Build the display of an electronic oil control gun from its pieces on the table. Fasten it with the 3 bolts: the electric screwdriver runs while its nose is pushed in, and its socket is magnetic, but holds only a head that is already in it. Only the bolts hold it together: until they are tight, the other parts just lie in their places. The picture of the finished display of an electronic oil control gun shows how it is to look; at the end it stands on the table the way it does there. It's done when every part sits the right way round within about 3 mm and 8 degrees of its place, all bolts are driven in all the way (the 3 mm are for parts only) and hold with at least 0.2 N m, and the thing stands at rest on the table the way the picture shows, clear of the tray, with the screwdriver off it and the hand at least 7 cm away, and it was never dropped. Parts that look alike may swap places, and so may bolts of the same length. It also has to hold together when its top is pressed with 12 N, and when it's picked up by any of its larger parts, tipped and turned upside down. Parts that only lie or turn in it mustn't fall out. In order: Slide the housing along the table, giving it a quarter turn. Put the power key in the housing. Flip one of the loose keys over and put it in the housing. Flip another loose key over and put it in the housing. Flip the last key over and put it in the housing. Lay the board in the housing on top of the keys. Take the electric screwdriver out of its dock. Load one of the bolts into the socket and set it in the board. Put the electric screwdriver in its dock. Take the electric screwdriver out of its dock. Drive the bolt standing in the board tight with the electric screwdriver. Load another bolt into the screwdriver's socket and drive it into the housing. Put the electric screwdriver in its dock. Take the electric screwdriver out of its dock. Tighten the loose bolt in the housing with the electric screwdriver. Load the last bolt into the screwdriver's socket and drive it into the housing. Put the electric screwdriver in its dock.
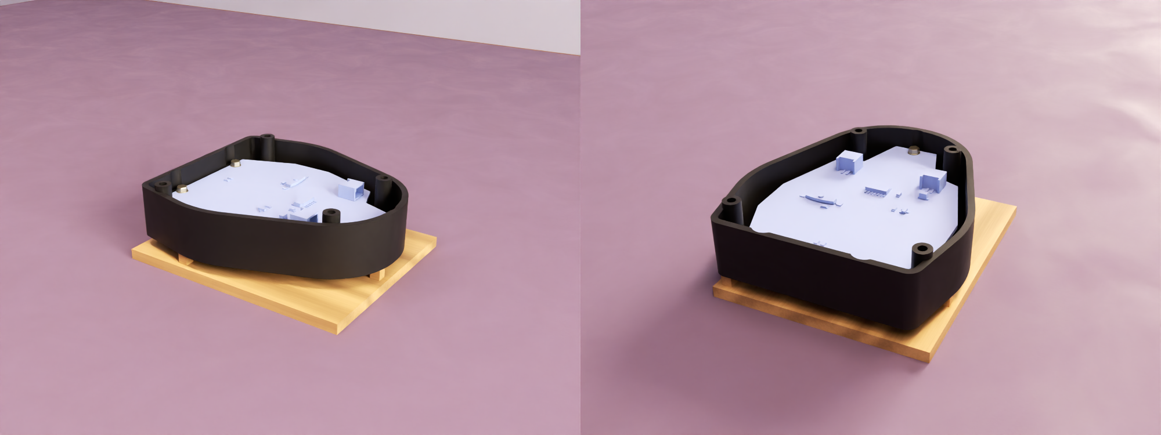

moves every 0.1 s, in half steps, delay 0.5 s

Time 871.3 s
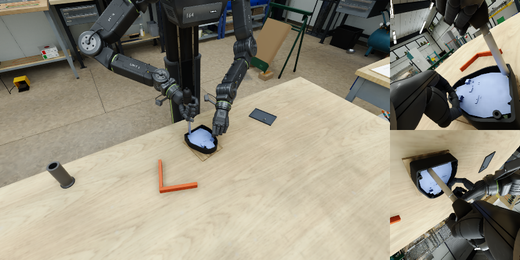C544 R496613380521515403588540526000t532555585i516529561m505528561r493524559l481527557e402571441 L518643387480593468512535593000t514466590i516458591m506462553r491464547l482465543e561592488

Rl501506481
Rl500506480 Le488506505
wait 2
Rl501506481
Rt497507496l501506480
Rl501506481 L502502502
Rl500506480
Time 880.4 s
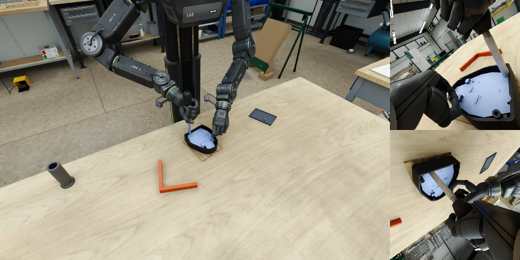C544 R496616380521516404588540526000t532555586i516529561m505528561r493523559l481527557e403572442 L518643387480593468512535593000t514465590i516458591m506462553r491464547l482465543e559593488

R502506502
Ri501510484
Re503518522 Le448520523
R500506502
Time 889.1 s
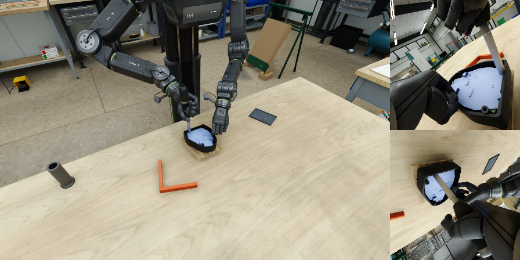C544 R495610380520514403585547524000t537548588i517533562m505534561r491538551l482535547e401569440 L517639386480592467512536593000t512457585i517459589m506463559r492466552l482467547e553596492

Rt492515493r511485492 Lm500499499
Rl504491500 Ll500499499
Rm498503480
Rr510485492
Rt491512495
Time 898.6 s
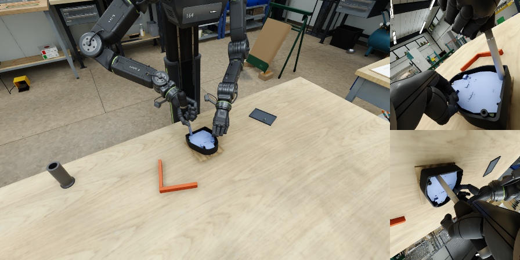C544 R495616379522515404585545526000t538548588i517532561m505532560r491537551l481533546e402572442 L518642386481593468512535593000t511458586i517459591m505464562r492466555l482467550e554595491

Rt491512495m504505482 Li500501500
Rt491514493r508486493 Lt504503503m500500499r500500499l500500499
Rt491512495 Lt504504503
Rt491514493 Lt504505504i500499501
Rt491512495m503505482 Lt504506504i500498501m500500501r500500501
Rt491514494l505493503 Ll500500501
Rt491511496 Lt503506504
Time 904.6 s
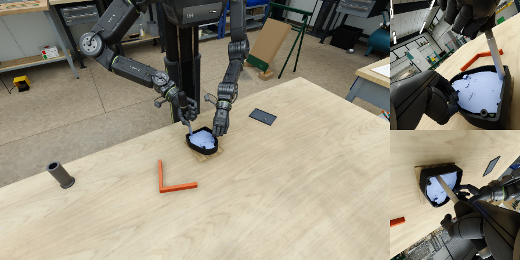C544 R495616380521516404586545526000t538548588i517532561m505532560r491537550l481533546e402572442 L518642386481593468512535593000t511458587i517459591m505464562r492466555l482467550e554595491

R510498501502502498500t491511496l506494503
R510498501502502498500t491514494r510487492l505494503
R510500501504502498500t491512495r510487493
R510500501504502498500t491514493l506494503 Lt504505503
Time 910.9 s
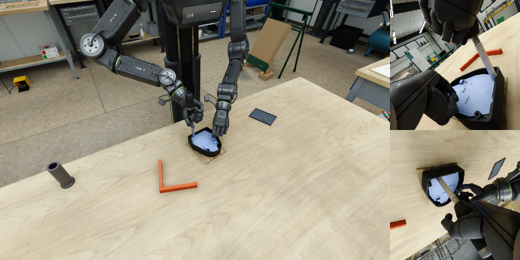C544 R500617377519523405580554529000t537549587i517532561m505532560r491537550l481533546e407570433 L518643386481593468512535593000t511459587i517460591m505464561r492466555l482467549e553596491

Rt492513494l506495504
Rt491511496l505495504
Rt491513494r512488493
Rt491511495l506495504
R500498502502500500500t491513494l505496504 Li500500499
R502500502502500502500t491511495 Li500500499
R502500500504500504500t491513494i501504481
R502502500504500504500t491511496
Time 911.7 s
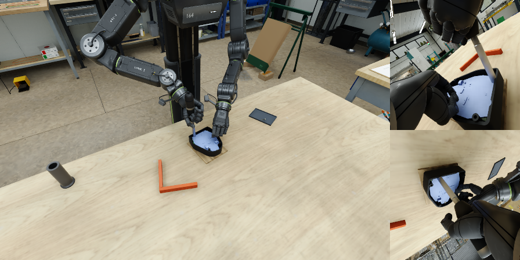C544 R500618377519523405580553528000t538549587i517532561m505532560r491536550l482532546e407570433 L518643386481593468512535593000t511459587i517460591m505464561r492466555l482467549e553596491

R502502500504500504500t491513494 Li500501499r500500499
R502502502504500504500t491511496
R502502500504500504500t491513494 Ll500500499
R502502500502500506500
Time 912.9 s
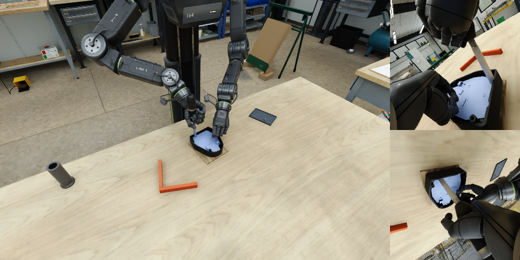C544 R501619376517528405577556530000t538550586i517531561m504532559r491535550l482531547e409570430 L518643386481593468512535593000t511460587i516460591m505464561r492466554l482467548e553595491

Rt491513494
Rt491511495
Rt491512495m501506482l504498502
Rt491513494
Rt490511495
Rl503498502
Rt491513494l504498501
Rl503498501
Rt491511496
hold
Rt491513494
Rt491511495
Rl503498500
Rt491513494
Rt491511496
hold
Rl502499500
Rt490513494m502506482
Rt490511495
Rl502499499
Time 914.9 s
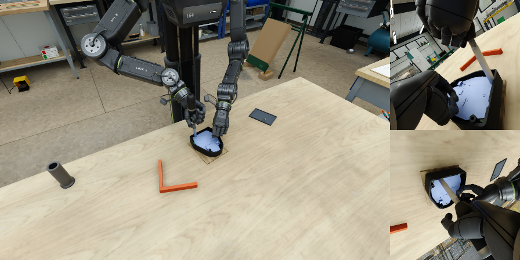C544 R501619376517528405577556530000t538550587i517531561m504532559r491535550l482531547e409570430 L518643386481593468512535593000t511460587i516460591m505463560r492466554l483467548e553595491

Rt491513494
hold
Rt491511496
Rl502499498
Rt491513494
Rt490511495
hold
Rt491513494l501500498
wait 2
Rt491511496l501500498
hold
Rt491513494l501500498
Rt490511495
Rl501500498
Rt491513494
Rt491511496m503506482
hold
Rt491513494
Rt490511495
hold
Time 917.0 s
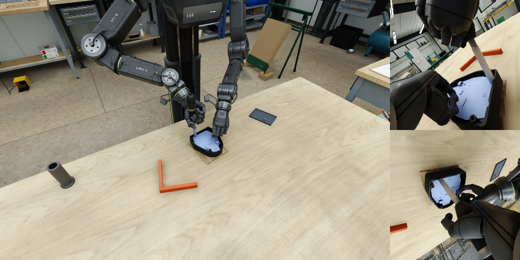C544 R501619376517528406577556530000t538550587i517531561m504532559r491535550l482532545e409570430 L518643386481593468512535593000t511460587i516460591m505463560r492466554l483467548e553595491

Rt491513494
Rt491511496
hold
Rt491513494
Rt491511495l502499499
hold
Rt491513494 L500496502
R500498502t491511496l502500500 L500490502
L502484502e514496495
Rt491513494 L504482500
R500498502t490511495 L508482499500502500500
L512486495502506500500
Rt491513494 L518486493502508500500
Rt491511496 L523488489500508500500
L523490489500508500500
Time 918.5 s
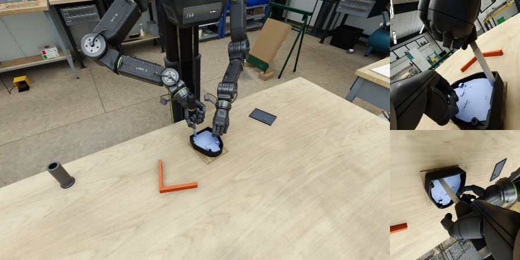C544 R501619376517528405577556530000t538549587i517531561m504532559r491536550l482532546e409570430 L518641386481593468512535593000t511460587i516460591m505463560r492466554l483467548e555595491

Rt491513494l502499500 L523490489500508500500
Rt490511495 L520492493502506498500
L512492497
Rt491513494 L504496500500502500500
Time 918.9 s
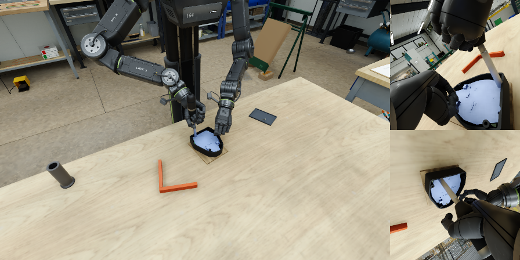C544 R501619376517528405577556530000t538550587i517531561m504532559r491536550l482532546e409570430 L521639385480593469516534593000t511460587i516460591m505463560r492466554l483467548e560593489

Rt491511496
hold
Rt491513494l502499501
Rt490511495
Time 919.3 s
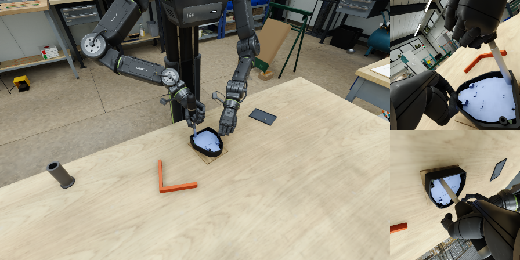C544 R501619376517528405577556530000t538550587i517531561m504532559r491536550l482532546e409570430 L524638383479593471519533592000t511460587i516460591m505463560r492466554l483467548e564590486

hold
Rt491513494
Rt491511496
hold
Rt491513494
Rt491511495
hold
Rt491513494
Rt491511496
hold
Rt491513494
Rt490511495
hold
Rt491513494
Rt491511496
hold
Rt491513494
Rt490511495
hold
Rt491513494
Rt491511496
hold
Rt491513494m504506482l502499502
Rt491511495
hold
Rt491513494l502499501
Rt491511496
hold
Rt491513494
Rt490511495m503506482
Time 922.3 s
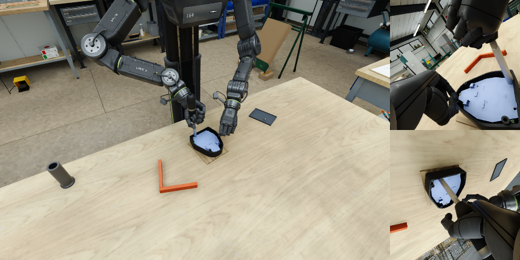C544 R501619376517528405577556530000t538550587i517531561m505532559r491535550l482532546e409570430 L524638383479593470520534592000t511460587i516460591m505463560r492466554l483467548e565590485

Rl502499500
Rt490513494
Rt491511496
hold
Rt491513494
Rt491511495
Ri501505481
Rt491513494
Rt490511496
hold
Rt491513494
Rt491511495l502499499
hold
Rt491513494
Rt491511496
Rl501499499 Lt503505502i500497500m500500501
Rt491513494i500505482 Lt502510503i499492501r500500501l500500501
Rt490511495 Lt501513503i498489501m500500502r500500502
Ll500500501
Rt491513494 Lt502506501l500500501
Rt491511496
hold
Rt491513494
Rt490511495
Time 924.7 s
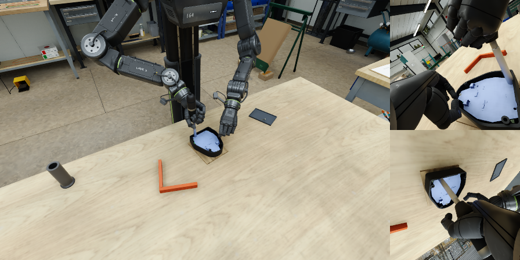C544 R501619376517528405577556530000t538550586i517531561m504532559r491535550l482532546e409569430 L524638383479593470520534592002t512471590i515450591m505463562r492466555l482467549e565590485

L500500502t500496500i500503500
Rt491513494 L494504498t501496499i501503499
Rt491511496 L490508493t501491496i501507496m500500498r500500498l500500498
Rl501500499 L489512491t502487493i502511493m500500497e489490479
Rt491513494 L490514493500498500500t502490495i502509495r500500497
Rt491511495 L494514496t499505503i499496504m500501500r500500499e497490484
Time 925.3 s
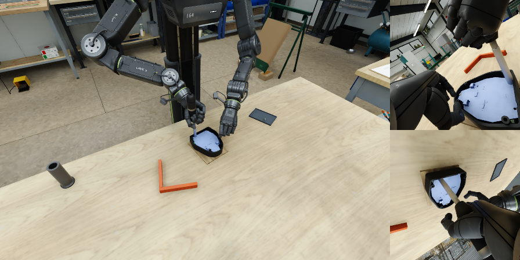C544 R501619376517528405577556530000t538550587i517531561m504532559r491535550l482532546e409570430 L524638383479593470520534592005t514473590i515449592m505463562r492466556l482467550e565590485

L498512500t499505503m500501503r500500502l500500502
Rt491513494 Li499496503m500500503r500500502
Rt491511496 Li499499501r500500502
Rl501499498
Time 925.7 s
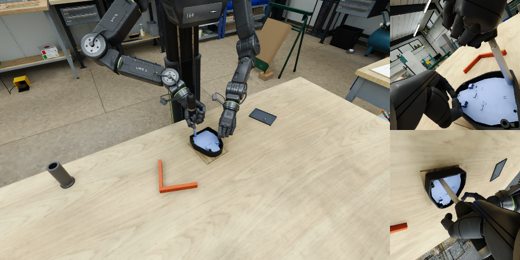C544 R501619376517528405577556530000t538549587i517531561m504532559r491536550l482532546e409570430 L522640381479593471520534592000t515465587i516455588m506463560r492466554l482467548e563589483

Rt491513494
Rt490511495i501505482
hold
Rt491513494
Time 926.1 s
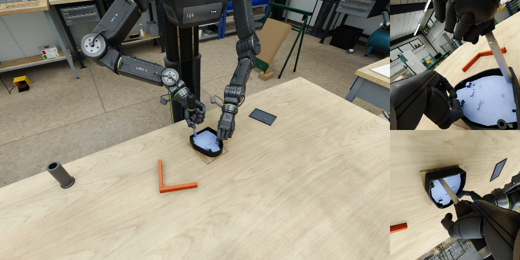C544 R501619376517528405577556530000t538549587i517531561m504532559r491536550l482532546e409570430 L522642381479593470519534592000t514469590i515452592m506463562r492466555l482467550e563588482

Rt491511496m504506482
L500500502
Rt491513494 L500502502
Rt490511495 L500502502
hold
Rt491513494 L502502502
Rt491511496
L500504502
Rt491513494
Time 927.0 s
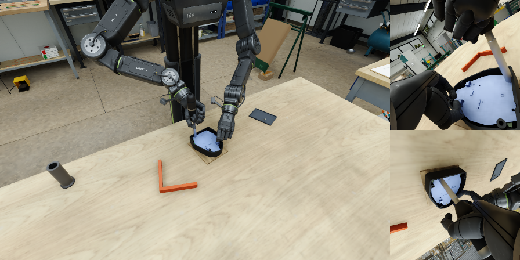C544 R501619377517528405577556530000t538550586i517531561m505532559r491535550l482532546e409570430 L522642381479593471519533592000t515469590i515452592m506463562r492466555l482467550e562588482

Rt490511495
hold
Rt491513494 L502502502
Rt491511496
R500498502500500500500
Rt491513494 Lt500501501
Rt491511495
Le490504503
Rt491513494 L500504502
Rt491511496 L500508504
Rl501500499 L500510504
Rt491513494 L500512504
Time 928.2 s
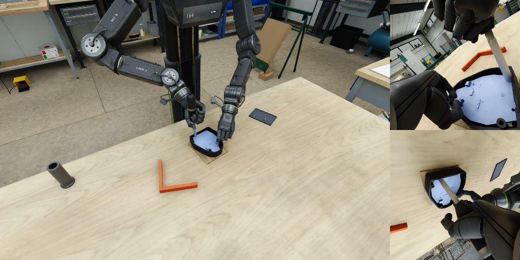C544 R501619377517528405577556530000t538549587i517531561m505532559r491535550l482532546e409570430 L522642381479593471519533592000t515469590i515452592m506463562r492466555l482467550e562588481

Rt490511495
L500512502
Rt491513494 Lt500502501
Rt491511496
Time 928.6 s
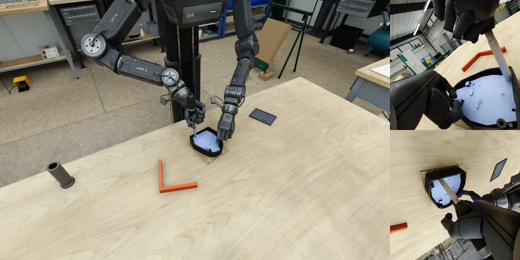C544 R501619377516528405577556530000t538549587i517531561m505532559r491536550l482532546e409570430 L522642381479593471519533592000t515469590i515452592m506463562r492466555l482467550e561588482

hold
Rt491513494 Lt500502501
Rt490511495
hold
Rt491513494 Lt500503502
Rt491511496l501499499
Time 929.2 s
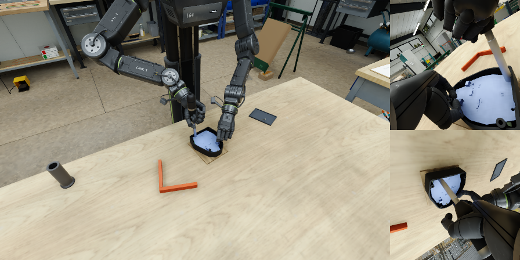C544 R501619377517527405577556530000t538550586i517531561m505532559r491536550l482532546e409570430 L522642381479593471519533593000t514469590i515452592m506463562r492466555l482467550e561588482

Le490504503
Rt491513494
Rt490511495
hold
Rt491513494
Rt491511496
hold
Rt491513494 Lt500503502
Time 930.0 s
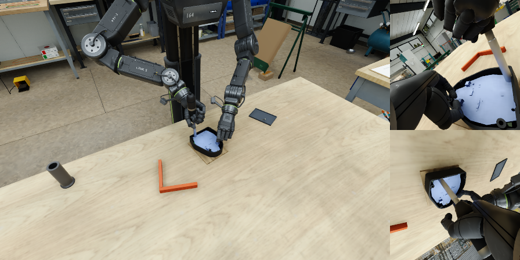C544 R501619377516527405577556530000t538549587i517531561m505532559r491536550l482532546e409570430 L522642381479593471519533593000t515469590i515452592m506463562r492466555l482467550e560589482

Rt491511495
hold
Rt491513494
Rt491511496 Lt500504501
hold
Rt491513494
Rt490511495
hold
Rt491513494
Rt491511496m503506482 Lt500504502
hold
Rt491513494
Rt490511495
Lt500504503
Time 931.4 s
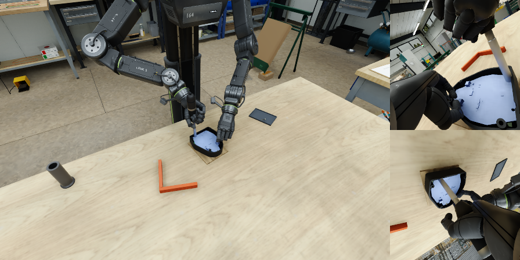C544 R501619377516527405577556530000t538550586i517531561m505532559r491536550l482532546e409570430 L522642381479593471519533593000t514469590i515452592m506463562r492466555l482467550e560589482

Rt491513494
Rt491511496
hold
Rt491513494
Rt490511495
hold
Rt491513494 Lt501504501
Rt491511496
hold
Rt491513494
Rt491511495 Lt500504502
hold
Rt491513494
Rt491511496
hold
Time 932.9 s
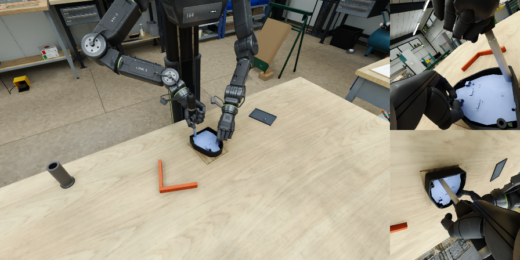C544 R501619377516527405577556530000t538550587i517531561m505532559r491536550l482532546e409570430 L522642381479593471519533593000t515469590i515452592m506463562r492466555l482467550e560589482

Rt491513494
Rt490511495
hold
Rt491513494
Rt491511496
hold
Rt491513494
Rt490511495
hold
Rt491513494
R498498502500504500500t491511496
R498498502500508500500
R496498500500512500500t491513494
R496498502500512500500t491511495
R496498502500512500500i500505482
R496498500500510500500t491513494
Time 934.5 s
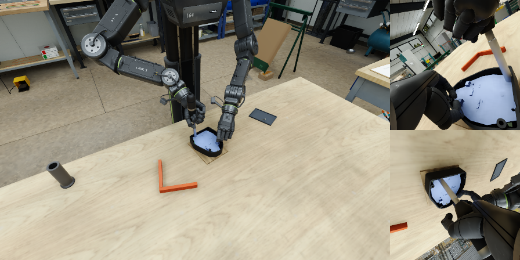C544 R501619377516527405577556530000t538550586i517531561m505532559r491536550l482532546e409570431 L522642381479593471519533593000t515469590i515452592m506463562r492466555l482467550e560589482

R496498500500510500500t491511496
R498498502500510500500 Lt500505502
R498498502t491513494
Rt490511495
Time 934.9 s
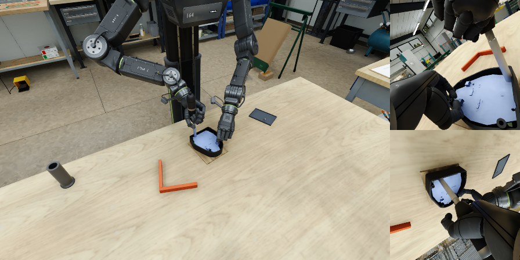C544 R500619377510527404579556524000t538549587i517531561m505532559r491536550l482532546e410572432 L522642381479593471519533593000t515469590i515452592m506463562r492466555l482467550e560589482

hold
Rt491513494
Rt491511496
hold
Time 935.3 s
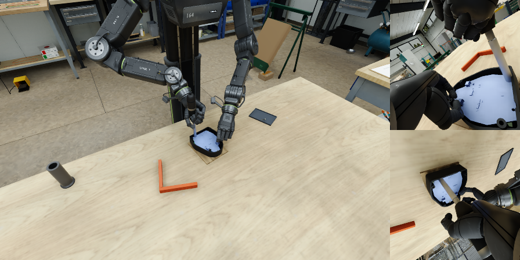C544 R499619376504528404580556519000t538549587i517531561m505532559r491536550l482532546e411574432 L522642381479593471519533593000t515469590i515452592m506463562r492466555l482467550e560589482

Rt491513494
Rt490511495
Lt499504502
Rt491513494
Rt491511496
R500498502500504500500
R498498502500506500500t491513494
R496498502500508500500t491511495 Lt500504501
R496498500500510500500l502499499
R496498500500510500500t491513494
R498498502500510500500t491511496 Lt500504502
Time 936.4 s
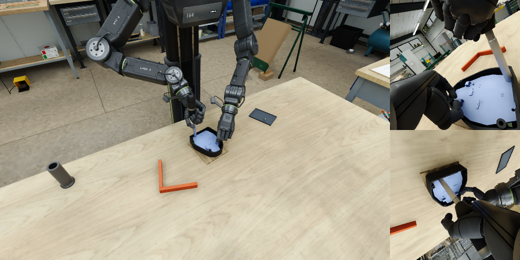C544 R499619376502528404581556518000t538549587i517531561m505532559r491536550l482532546e411574433 L522642381479593471519533593000t514470590i515452592m506463562r492466555l482467550e560589482

R498498502500510500500
R498498502500508500500t491513494i501505482 Lt500503502
Rt490511495
hold
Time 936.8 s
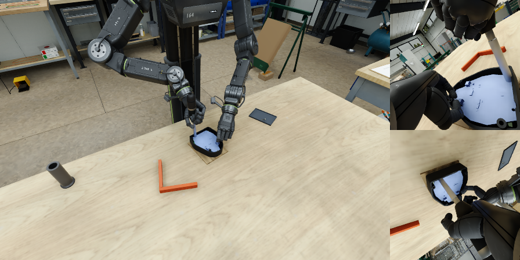C544 R498619376497528404581557514000t538550587i517531561m505532559r491536550l482532546e412575433 L522642381479593471519533593000t515469590i515452592m506463562r492466555l482467550e560589482

Rt491513494
Rt491511496l502499500
hold
Rt491513494
